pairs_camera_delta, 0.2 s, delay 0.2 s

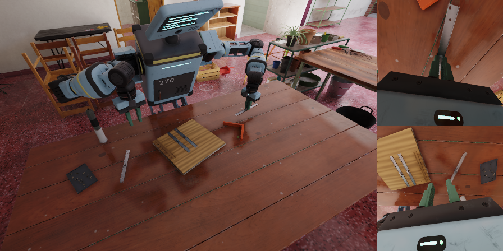R -225 -20 759, 3 75 66, -77 43 -46, 30. L 383 -119 1166, 3 76 65, -57 -52 63, 7. Base. Camera 766, -3 -75 -66

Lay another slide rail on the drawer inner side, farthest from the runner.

R: position x=+0 y=+0 z=+0 | L: position x=-85 y=+32 z=-33 rotation rx=+1.0 ry=+16.2 rz=+14.5 grip=-7 | base forward=+0 left=+0 turn_left=+0.0
